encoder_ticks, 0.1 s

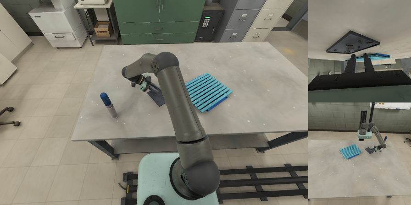R joints -14 59 24 78 -55 97 -25, 555 119 41, -13 -80 -58, 99 -16 0, 21. Torso joints 429. Base. Camera 5 149 670, 57 -1 -82, -2 -100 0
1883,2722,2317,2934,1420,3151,1762,21,429,0,0,2048

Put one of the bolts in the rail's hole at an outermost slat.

1884,2728,2315,2935,1418,3146,1765,14,429,0,0,2048
